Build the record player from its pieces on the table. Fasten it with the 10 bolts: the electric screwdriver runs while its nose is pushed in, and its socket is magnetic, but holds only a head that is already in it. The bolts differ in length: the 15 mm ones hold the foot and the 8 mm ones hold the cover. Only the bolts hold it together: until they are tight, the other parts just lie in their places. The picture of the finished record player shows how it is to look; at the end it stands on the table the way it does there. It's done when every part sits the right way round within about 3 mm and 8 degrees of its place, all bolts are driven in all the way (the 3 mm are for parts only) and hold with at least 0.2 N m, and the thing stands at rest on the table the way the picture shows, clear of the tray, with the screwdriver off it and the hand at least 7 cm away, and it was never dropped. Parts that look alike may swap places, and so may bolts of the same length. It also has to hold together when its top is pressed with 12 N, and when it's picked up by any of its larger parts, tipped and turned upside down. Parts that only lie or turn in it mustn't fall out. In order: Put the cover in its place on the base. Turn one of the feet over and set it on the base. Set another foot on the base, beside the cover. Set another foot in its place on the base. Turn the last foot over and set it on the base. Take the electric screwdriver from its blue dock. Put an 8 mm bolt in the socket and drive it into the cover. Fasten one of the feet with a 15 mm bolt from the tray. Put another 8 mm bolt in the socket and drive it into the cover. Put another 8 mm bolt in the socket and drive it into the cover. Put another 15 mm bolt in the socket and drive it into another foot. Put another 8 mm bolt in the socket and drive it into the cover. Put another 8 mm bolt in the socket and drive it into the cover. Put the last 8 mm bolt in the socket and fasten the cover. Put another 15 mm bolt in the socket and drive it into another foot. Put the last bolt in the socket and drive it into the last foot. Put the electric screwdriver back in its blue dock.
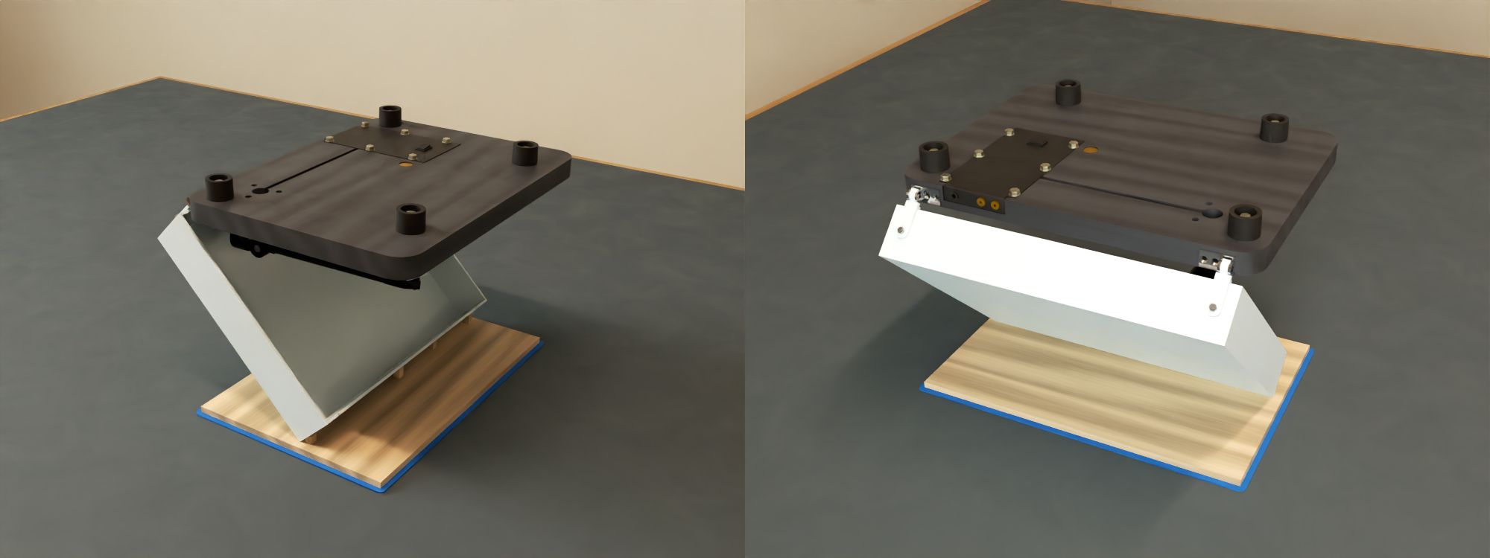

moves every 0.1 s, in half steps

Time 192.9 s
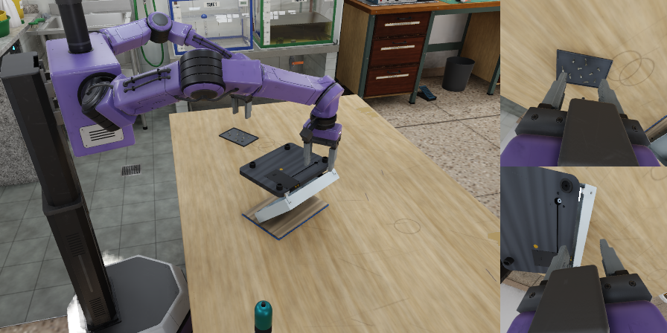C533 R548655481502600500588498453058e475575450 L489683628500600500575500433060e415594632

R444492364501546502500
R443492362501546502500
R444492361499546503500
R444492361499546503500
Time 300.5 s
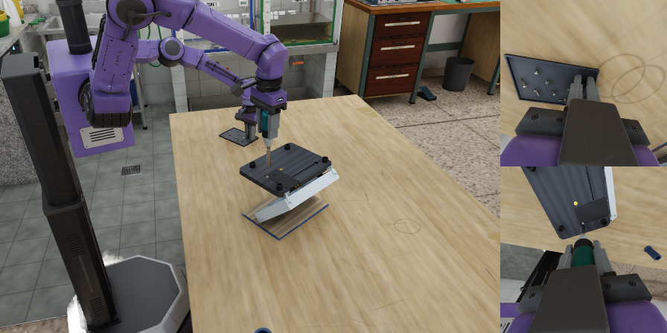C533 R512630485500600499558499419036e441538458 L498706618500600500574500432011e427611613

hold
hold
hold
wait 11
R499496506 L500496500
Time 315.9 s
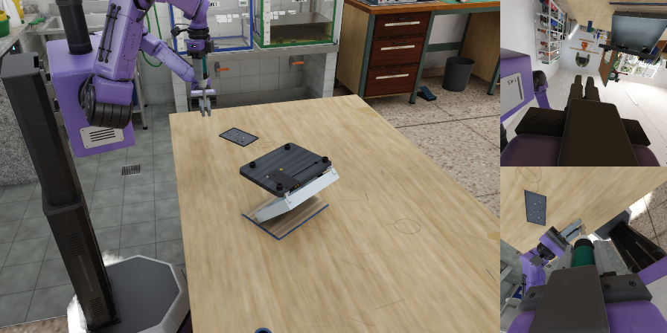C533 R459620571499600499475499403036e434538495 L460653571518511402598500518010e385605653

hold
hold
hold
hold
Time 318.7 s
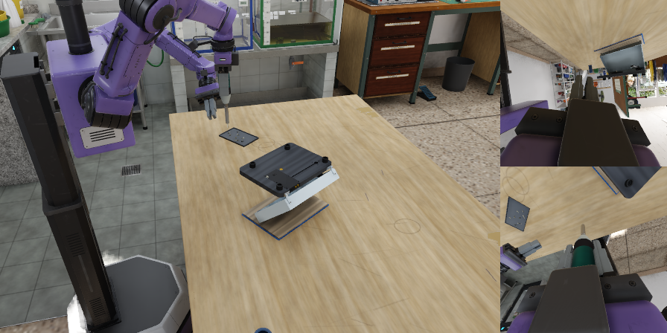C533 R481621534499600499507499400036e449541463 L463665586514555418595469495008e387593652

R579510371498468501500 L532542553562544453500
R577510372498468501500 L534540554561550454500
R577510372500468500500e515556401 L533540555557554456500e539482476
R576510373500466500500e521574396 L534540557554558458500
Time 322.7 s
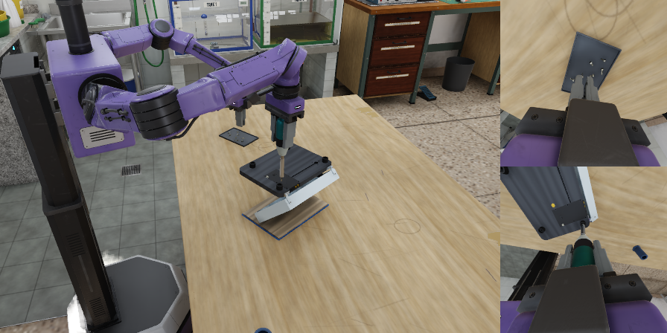C533 R520630472498600498559499419036e457582420 L489693626499600500446499416008e416600632

R493504497
R493508497
R493512497
R494514499
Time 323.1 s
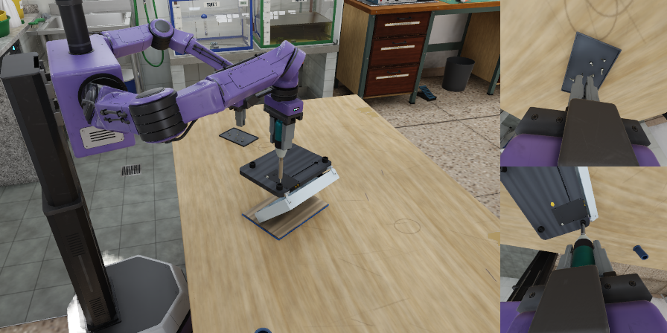C533 R520631471498600498559499419036e456583419 L489693626499600500446499416008e416600632

R497512499
R503508501
R506502501
R505498504
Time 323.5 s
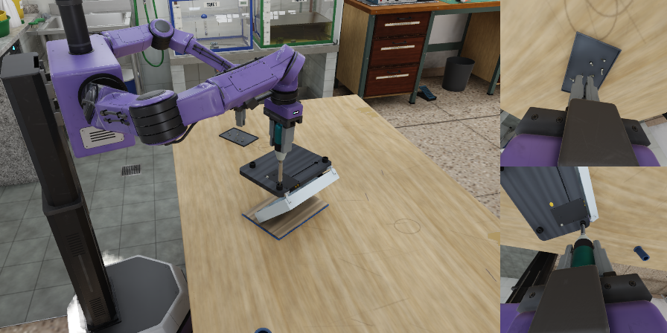C533 R520633471498600498559500419036e457584419 L489693626499600500446499416008e416600632

R501498509
R494498509
R490498507
R487498502
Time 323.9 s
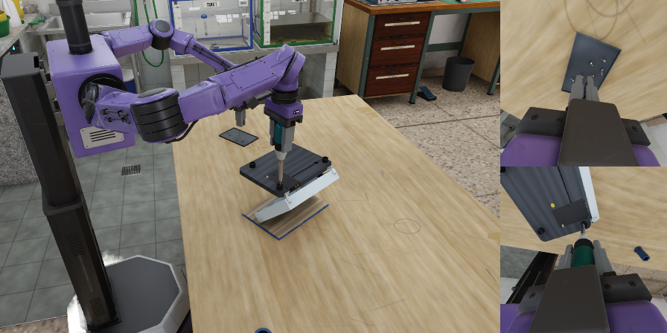C533 R520633472498600498559499419036e457583419 L489693626499600500446499416008e416600632

R488498496
R490498492
R493496490
R499496488
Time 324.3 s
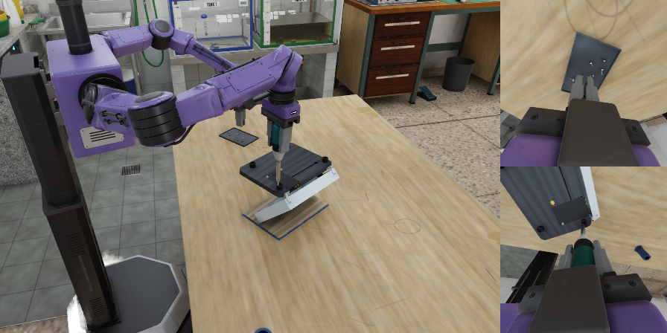C533 R518633471498600498559499419036e456585418 L489693626499600500446499416008e416600632

R503496491
R507496493
R509496496
R510498500
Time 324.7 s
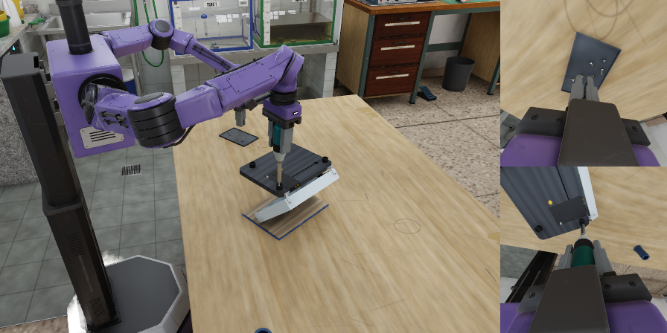C533 R519633470498600498559500419036e456585418 L489693626499600500446499416008e416600632

R509498503
R507498507
R504496509
R498496511
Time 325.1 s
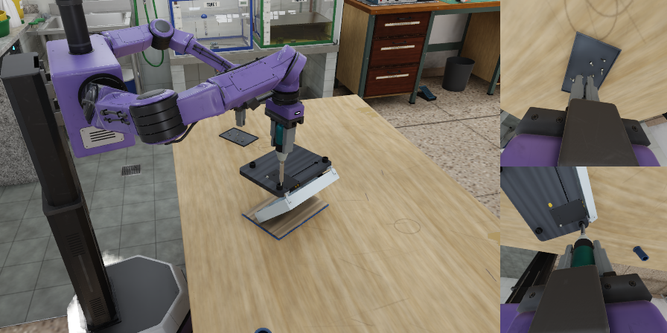C533 R520633471498600498559499419036e457583419 L489693626499600500446499416008e416600632

R493496512
R490496510
R489496505
R488496501
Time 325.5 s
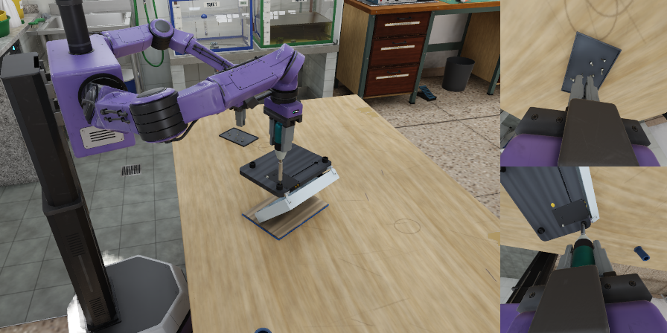C533 R519633472498600498559499419036e457583419 L489693626499600500446499416008e416600632

R491498497
R493498493
R493498490
R498498489
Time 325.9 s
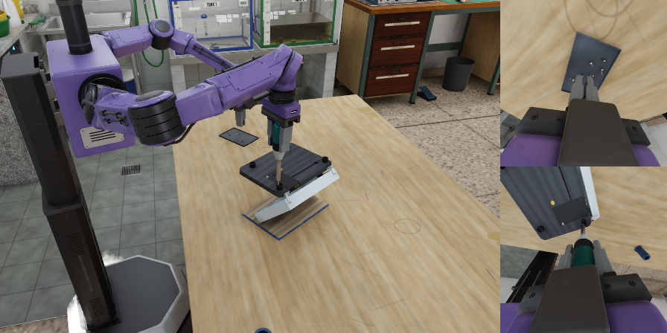C533 R518633471498600498559499419036e456584418 L489693626499600500446499416008e416600632

R503498491
R507498493
R509496496
R510496500
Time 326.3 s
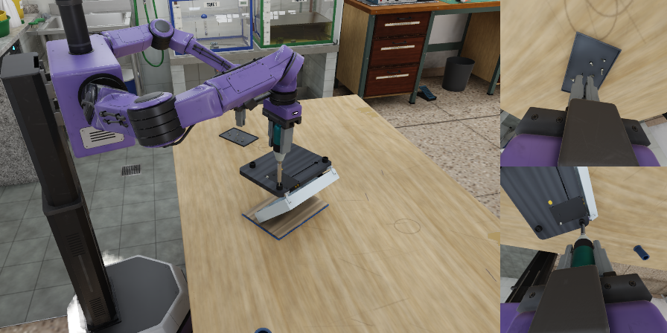C533 R519633470498600498559500419036e456585418 L489693626499600500446499416008e416600632

R508496504
R506496508
R501498509
R498498508
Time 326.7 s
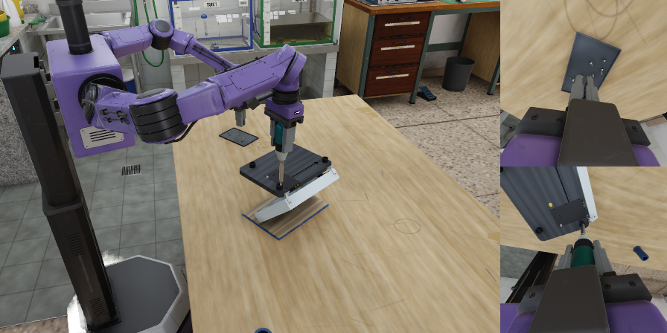C533 R520633471498600498559499419036e456583419 L489693626499600500446499416008e416600632

R495498506
R494498502
R493498497
R495500496
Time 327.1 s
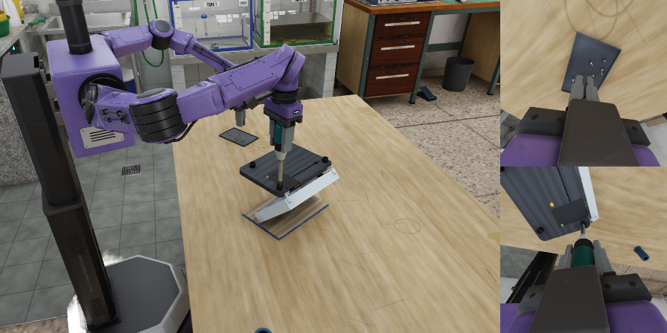C533 R519633471498600498559499419036e456583419 L489693626499600500446499416008e416600632

R496500498
R497502499
hold
hold
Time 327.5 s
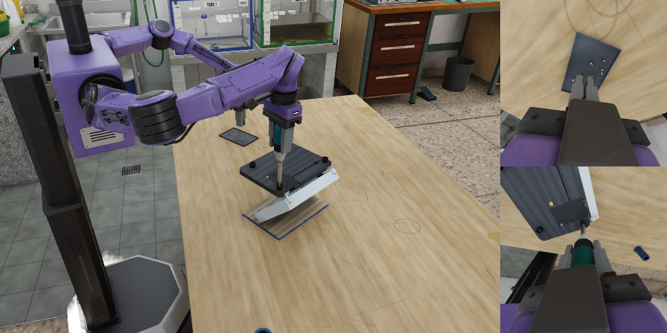C533 R519633471498600498559499419036e456584419 L489693626499600500446499416008e416600632

R500500500
R500502500
hold
R500502500
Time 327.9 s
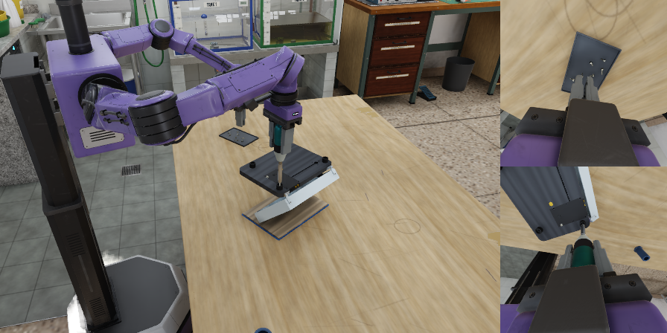C533 R519634471498600498559499419036e456584419 L489693626499600500446499416008e416600632

R498502501
R498504501
R498504501
R498504501
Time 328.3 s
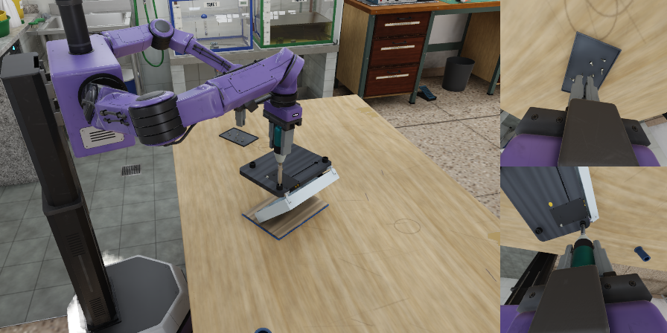C533 R519635471498600498559499419036e456584418 L489693626499600500446499416008e416600632

R498502501
R498502501
R498502501
R498502501
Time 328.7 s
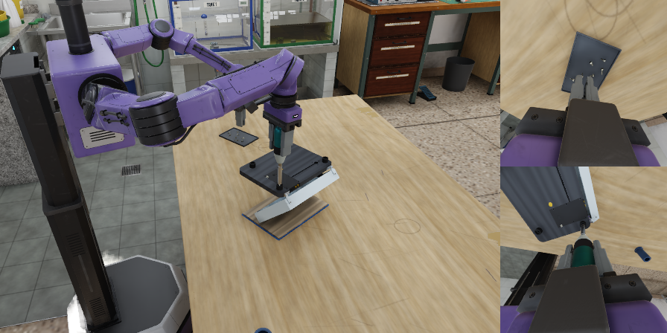C533 R519635471498600498559499419036e456585418 L489693626499600500446499416008e416600632

R498502501
R500502500
R500502500
hold
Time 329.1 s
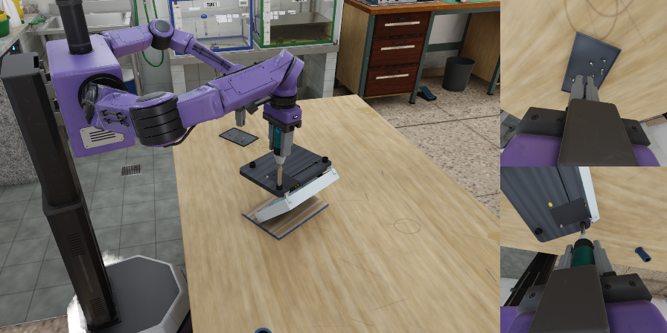C533 R519636471498600498559500419036e456585418 L489693626499600500446499416008e416600632

hold
hold
R500498500
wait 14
R503500501
hold
R501500502
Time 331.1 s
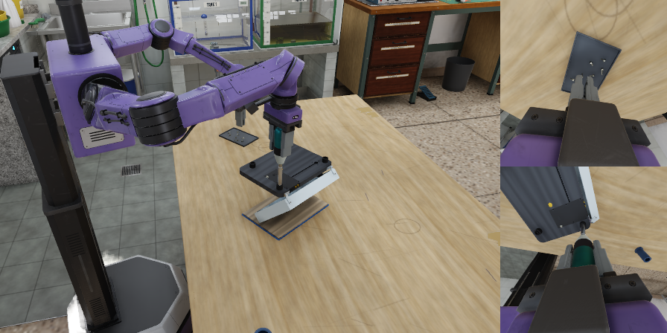C533 R519636471498600498559500419036e456584419 L489693626499600500446499416008e416600632

hold
R498500501
R497500499
R496500498502500499500
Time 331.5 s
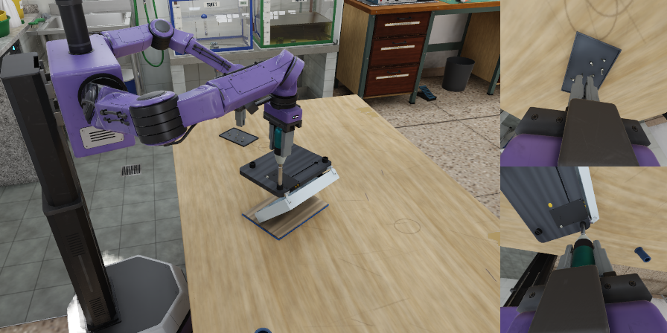C533 R519636471498600498559499419036e456584419 L489693626499600500446499416008e416600632

R498500497
R501500497
R503500498
R506500501
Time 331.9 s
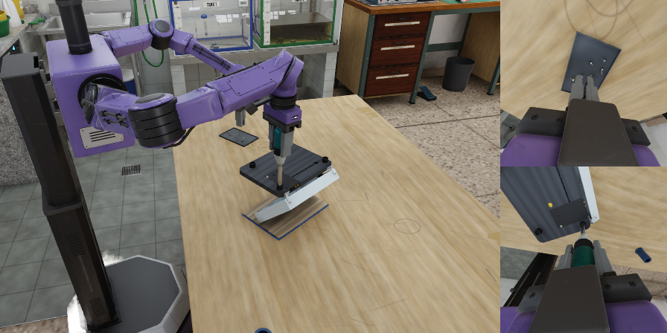C533 R519636471499600499559500419036e456585418 L489693626499600500446499416008e416600632

R504500502
R501500504
R498500504
R495500503
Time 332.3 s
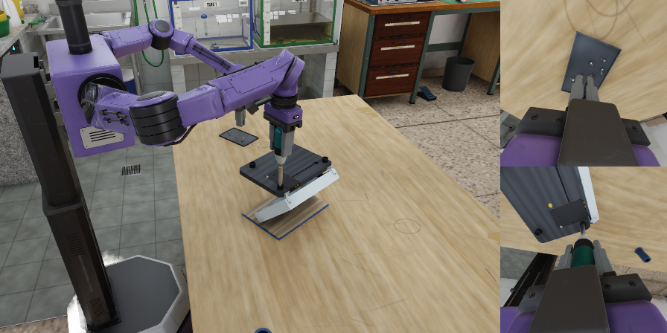C533 R520636471498600498559499419036e456584419 L489693626499600500446499416008e416600632

R496500501
R497500499
hold
R502500499
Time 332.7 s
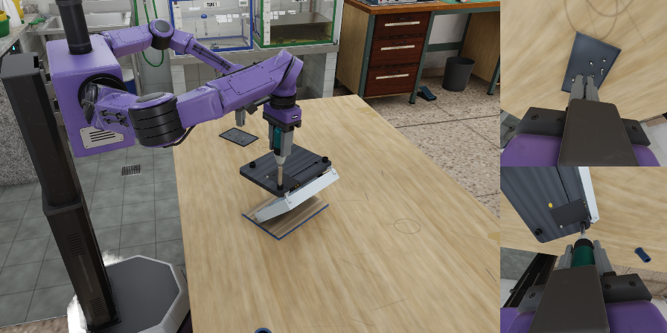C533 R519636471499600498559499419036e456585418 L489693626499600500446499416008e416600632

hold
hold
hold
hold
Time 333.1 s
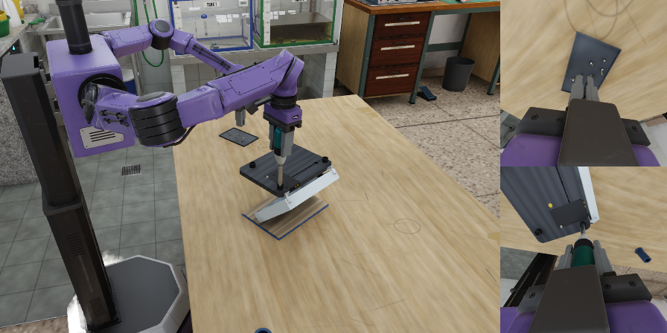C533 R519636471499600498559499419036e456585418 L489693626499600500446499416008e416600632

hold
Re474368547
hold
hold
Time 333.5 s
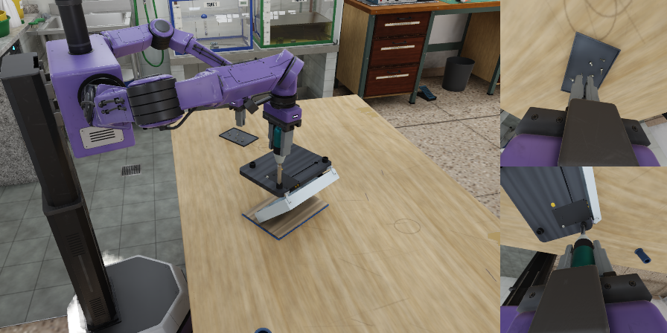C533 R519636473498600498560500420035e456576422 L489693626499600500446499416008e416600632

hold
hold
hold
hold
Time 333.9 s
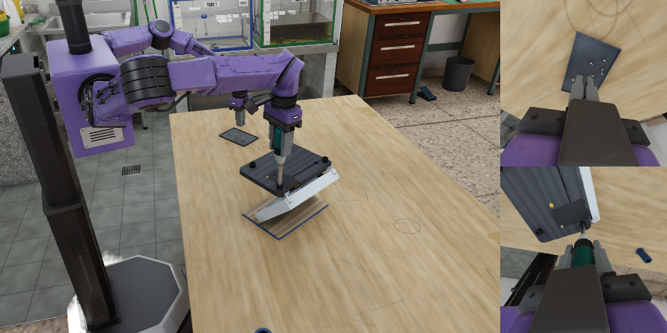C533 R519636471498600499559500419036e453568424 L489693626499600500446499416008e416600632

hold
hold
R498500501
hold
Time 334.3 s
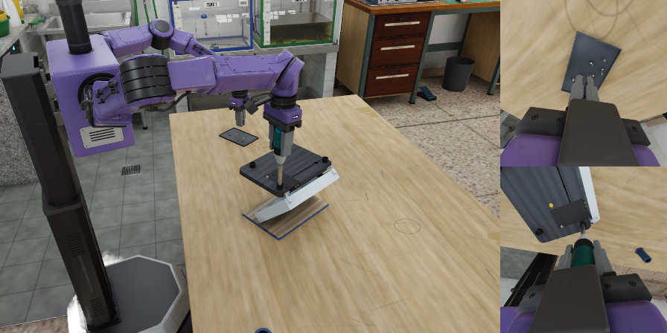C533 R519636472498600499559500419036e453568424 L489693626499600500446499416008e416600632

R498500497
hold
R499500496
R501500497
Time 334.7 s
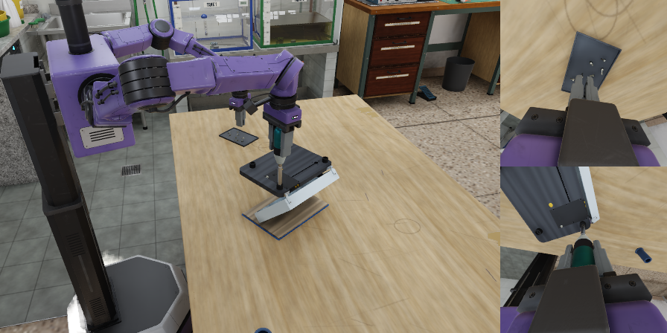C533 R519636471499600499559500419036e452568424 L489693626499600500446499416008e416600632

R503500498
R503500501
R502500503
R499500506
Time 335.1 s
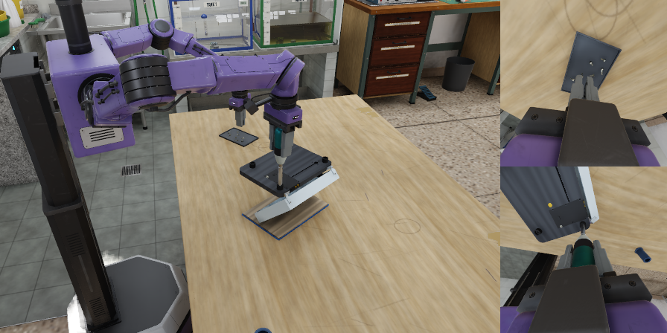C533 R519636471498600498559500419036e453568424 L489693626499600500446499416008e416600632

R496500505
hold
R494500499
R498500497
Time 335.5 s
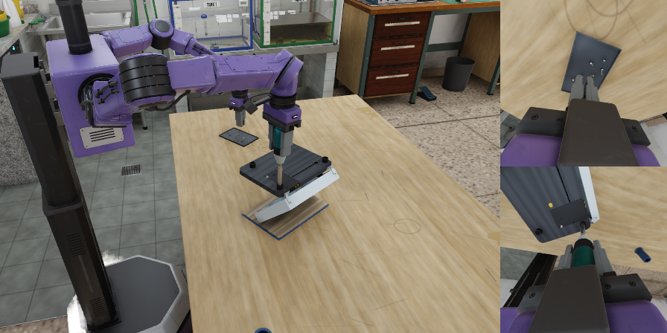C533 R519636471499600498559499419036e453568424 L489693626499600500446499416008e416600632

R501500494
hold
R506500498
R504500502
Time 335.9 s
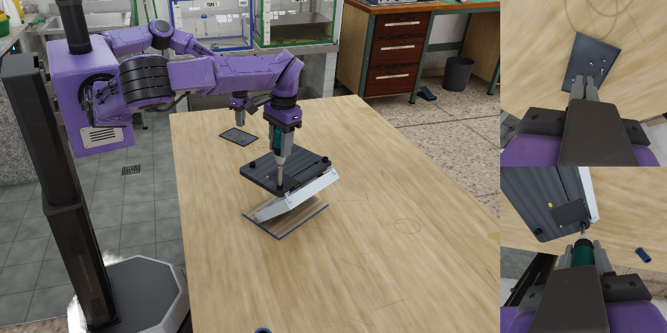C533 R519636471498600499559500419036e453568424 L489693626499600500446499416008e416600632

R503500505
R501500504
R498500501
R497500499
